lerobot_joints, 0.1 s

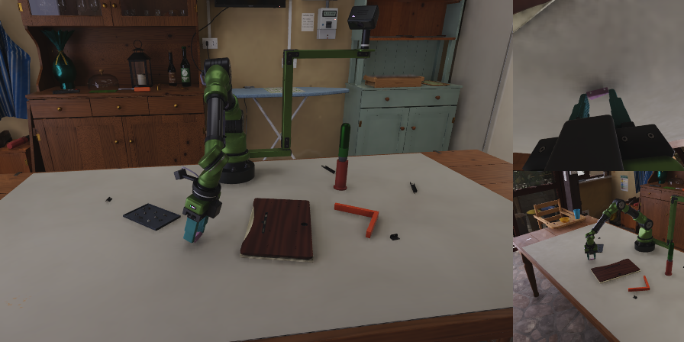R joints 13 45 5 85 -44 70 -73, 453 -139 30, -16 -27 -95, 86 -51 0, 39. Camera 1257 -93 507, -92 14 -36, 15 99 0
{"j1.pos": 13.1, "j2.pos": 45.3, "j3.pos": 5.5, "j4.pos": 84.7, "j5.pos": -43.5, "j6.pos": 70.1, "j7.pos": -73.0, "grip.pos": 41}

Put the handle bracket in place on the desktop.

{"j1.pos": 9.6, "j2.pos": 45.4, "j3.pos": 3.7, "j4.pos": 85.6, "j5.pos": -48.7, "j6.pos": 70.3, "j7.pos": -74.6, "grip.pos": 38}
